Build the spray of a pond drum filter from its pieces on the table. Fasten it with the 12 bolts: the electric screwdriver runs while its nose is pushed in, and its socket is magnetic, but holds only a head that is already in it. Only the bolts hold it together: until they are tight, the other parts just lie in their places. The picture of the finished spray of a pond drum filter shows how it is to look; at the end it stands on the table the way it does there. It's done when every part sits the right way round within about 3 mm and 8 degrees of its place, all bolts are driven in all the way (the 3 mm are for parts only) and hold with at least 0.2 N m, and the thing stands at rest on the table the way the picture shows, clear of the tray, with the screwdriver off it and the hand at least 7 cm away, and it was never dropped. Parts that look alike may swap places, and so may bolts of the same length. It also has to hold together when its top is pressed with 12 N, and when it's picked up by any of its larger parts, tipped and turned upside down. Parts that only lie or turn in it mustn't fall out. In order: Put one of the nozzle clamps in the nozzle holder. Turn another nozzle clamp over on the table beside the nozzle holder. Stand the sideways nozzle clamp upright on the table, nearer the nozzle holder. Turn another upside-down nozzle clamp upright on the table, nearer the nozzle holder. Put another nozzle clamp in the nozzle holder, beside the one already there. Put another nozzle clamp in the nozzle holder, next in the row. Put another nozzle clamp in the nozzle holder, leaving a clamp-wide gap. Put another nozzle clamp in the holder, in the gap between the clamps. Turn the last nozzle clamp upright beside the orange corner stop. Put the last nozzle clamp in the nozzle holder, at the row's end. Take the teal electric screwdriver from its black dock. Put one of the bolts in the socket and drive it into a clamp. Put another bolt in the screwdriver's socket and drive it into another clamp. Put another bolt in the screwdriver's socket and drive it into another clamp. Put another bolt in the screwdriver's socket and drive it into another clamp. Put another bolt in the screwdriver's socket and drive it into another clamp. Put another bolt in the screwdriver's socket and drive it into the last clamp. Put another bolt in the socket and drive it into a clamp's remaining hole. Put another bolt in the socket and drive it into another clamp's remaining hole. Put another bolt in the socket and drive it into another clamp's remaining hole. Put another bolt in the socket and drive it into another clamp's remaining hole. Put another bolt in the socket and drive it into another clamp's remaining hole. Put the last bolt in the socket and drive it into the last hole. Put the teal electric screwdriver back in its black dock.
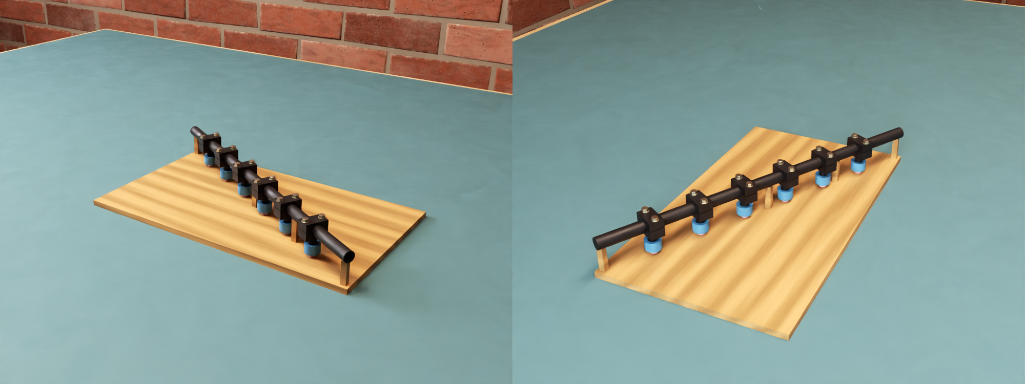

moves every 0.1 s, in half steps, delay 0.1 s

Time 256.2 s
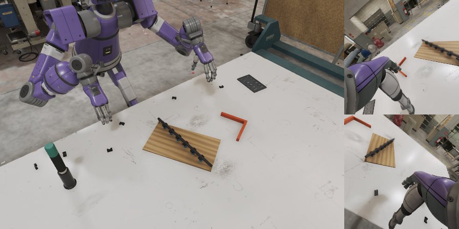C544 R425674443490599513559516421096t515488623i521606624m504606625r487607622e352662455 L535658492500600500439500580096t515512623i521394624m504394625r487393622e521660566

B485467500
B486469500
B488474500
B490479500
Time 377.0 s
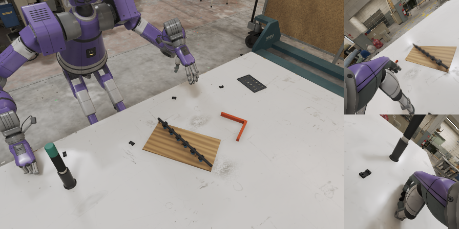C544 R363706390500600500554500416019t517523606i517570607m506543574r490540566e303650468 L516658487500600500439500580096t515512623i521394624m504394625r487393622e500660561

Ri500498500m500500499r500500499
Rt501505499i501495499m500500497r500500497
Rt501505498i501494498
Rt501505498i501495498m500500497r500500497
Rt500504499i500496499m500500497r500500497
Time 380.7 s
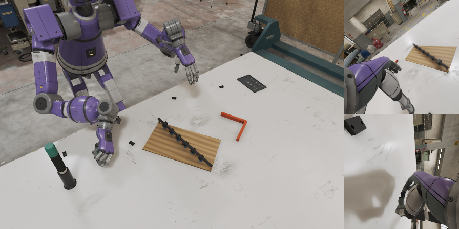C544 R428698393440567456559500419009t517531606i518563607m506545563r490543555e370670451 L516658487500600500439500580096t515512623i521394624m504394625r487393622e500660561

R571512506486498521500t500506498
R549516502490498514500i501493497
R523520501
R509520501498498501500
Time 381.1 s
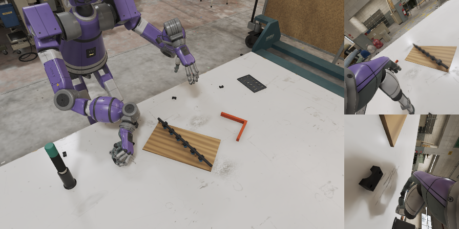C544 R443700394431550448560500420008t517531606i518563608m506545563r490543555e389667454 L516658487500600500439500580096t515512623i521394624m504394625r487393622e500660561

R502516499t501506498
R500510500
hold
hold
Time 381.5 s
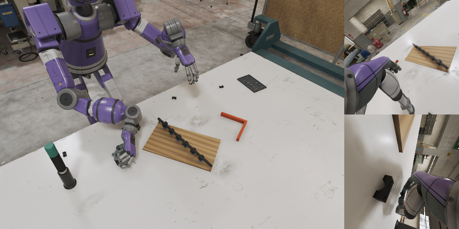C544 R444703394431549447560500420008t517531606i518563608m506545563r490543555e391668455 L516658487500600500439500580096t515512623i521394624m504394625r487393622e500660561

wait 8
Ri501493496
R500502500
hold
hold
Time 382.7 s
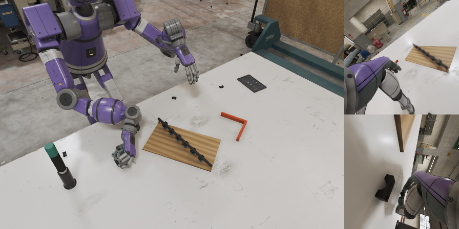C544 R444703394431550447560500420008t518531606i518563608m506545563r490543555e390668455 L516658487500600500439500580096t515512623i521394624m504394625r487393622e500660561

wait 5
Rt500504499i501495497e502504508
Rt500501499i500498499
R500500500t500499500i500501500
Rt500498500i500502500
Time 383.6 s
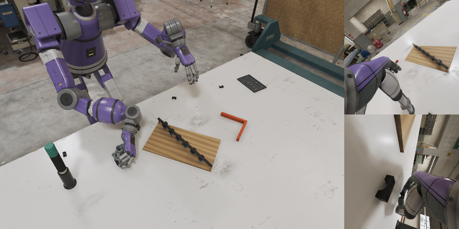C544 R444703394431550447560500420008t518531606i518563608m506545563r490543555e391668456 L516658487500600500439500580096t515512623i521394624m504394625r487393622e500660561

Rt500497501i500502500
Rt500497500i500503500
Rt499494501i499506500m500499504r500498504
Rt499495500i499505500m500499506r500499505
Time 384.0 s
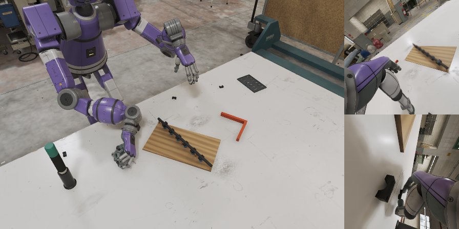C544 R444703394431550447561500420012t518528607i518566608m506545563r490543555e391668456 L516658487500600500439500580096t515512623i521394624m504394625r487393622e500660561

Rm500500507r500499506
Rm500500506r500499506
Rm500500505
Rr500499503
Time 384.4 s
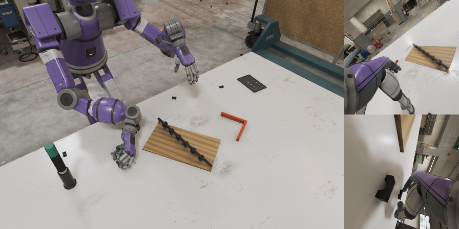C544 R444703394431550447561500420019t517523607i517571608m506544570r490541562e391668456 L516658487500600500439500580096t515512623i521394624m504394625r487393622e500660561

Rm500500502
Rr500500501
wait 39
R500496500
R500492500
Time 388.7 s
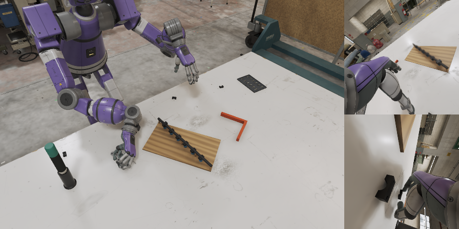C544 R444703394431550447561500420019t517523607i517571608m506544574r490540566e391668456 L516658487500600500439500580096t515512623i521394624m504394625r487393622e500660561

R494486500500502500500
R484480503500504500500
R466478506501506498500
R449482510501510496500
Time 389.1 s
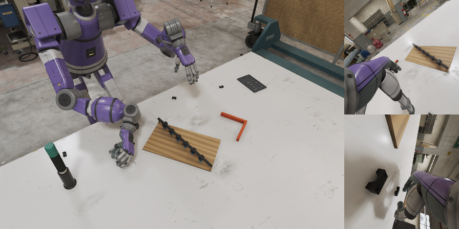C544 R442700395430550449559500419019t517523607i517571608m506544574r490540566e389668456 L516658487500600500439500580096t515512623i521394624m504394625r487393622e500660561

R431486513499512496500
R419492514499512498500
R409494517501512498500
R409496517501510498500
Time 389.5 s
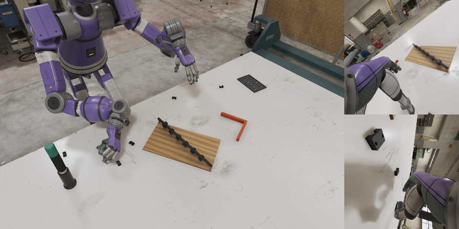C544 R427697398428552454553498415019t517523607i517571608m506544574r490540566e377672454 L516658487500600500439500580096t515512623i521394624m504394625r487393622e500660561

R405496519500510500500
R407496518500508500500e416502499
R407498518500508500500
R409498517499508498500
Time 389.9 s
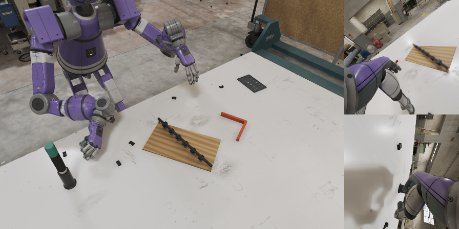C544 R407696402427554458548497412019t517523607i517571608m506544574r490540566e359674455 L516658487500600500439500580096t515512623i521394624m504394625r487393622e500660561

R415498516
R425498515500506500500
R445498511
R461498508500504500500
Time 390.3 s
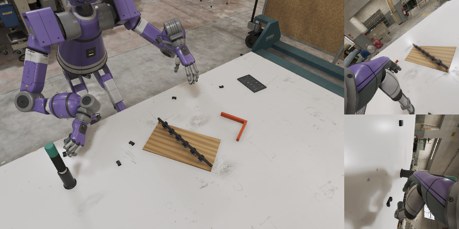C544 R390696405426555461544497410019t517523607i517571608m506544574r490540566e342673457 L516658487500600500439500580096t515512623i521394624m504394625r487393622e500660561

R480500504
R492500502
hold
R500500500
hold
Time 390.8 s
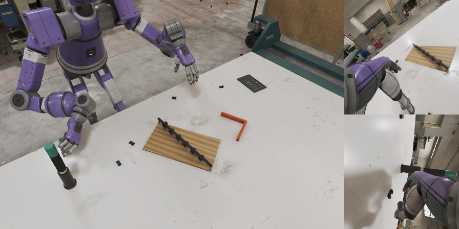C544 R386696406425555462543497410019t517523607i517571608m506544574r490540566e337672458 L516658487500600500439500580096t515512623i521394624m504394625r487393622e500660561

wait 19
R500502500
R499510498502502499500
R499520498502504499500
R501530498500504500500
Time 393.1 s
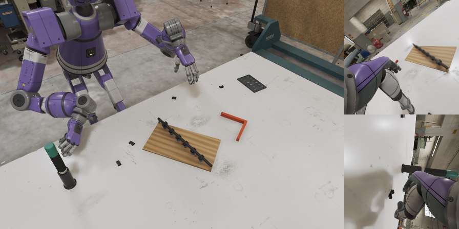C544 R386697406425555463542497409019t517523607i517571608m506544574r490540566e338672458 L516658487500600500439500580096t515512623i521394624m504394625r487393622e500660561

R502532499
R500526500
R498516501
Re499496496
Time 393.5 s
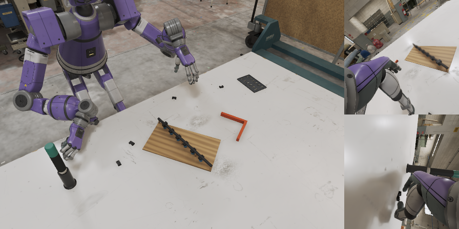C544 R386703406424555464541497409019t517523607i517571608m506544574r490540566e339674460 L516658487500600500439500580096t515512623i521394624m504394625r487393622e500660561

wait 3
R500500500
hold
R500502500
hold
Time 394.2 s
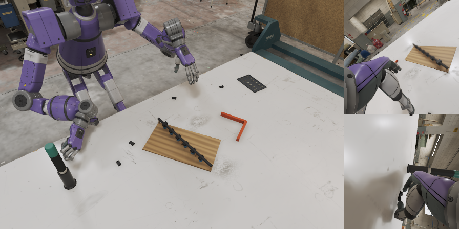C544 R386703406425555464541497409019t517523607i517571608m506544574r490540566e339673459 L516658487500600500439500580096t515512623i521394624m504394625r487393622e500660561

R500502500
R500502500
R500504500
hold
hold
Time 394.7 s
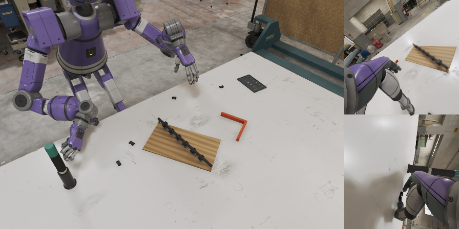C544 R386704406425555464541497409019t516523606i517571608m506544574r490540566e339673459 L516658487500600500439500580096t515512623i521394624m504394625r487393622e500660561

hold
Rt501500500
hold
Rt501501500i500498500e506520527
hold
Rt501504499i501496498m500500499r500500499
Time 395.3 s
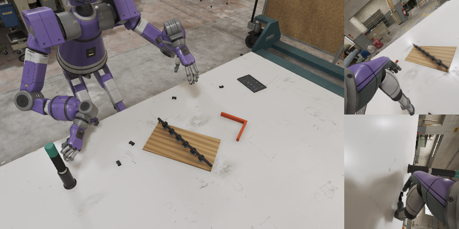C544 R386704406425555464541497409018t516524606i517570608m506544574r490540566e339675461 L516658487500600500439500580096t515512623i521394624m504394625r487393622e500660561

R500502500t501505499i501495498m500500497r500500497
hold
Rm500500497r500500497
Rt501503500i500498500m500500497r500500497
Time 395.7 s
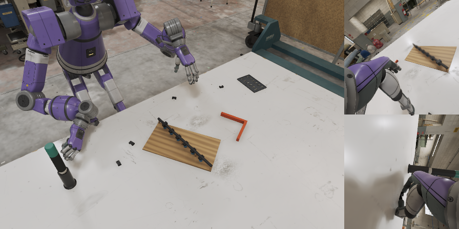C544 R386704406425555464541497409012t517528605i518565606m506544571r490540563e339676463 L516658487500600500439500580096t515512623i521394624m504394625r487393622e500660561

Rm500500497
Rt501503500i500497500m500500497r500501497
Rt501504499m500500497r500501497
Ri500496499m500500497
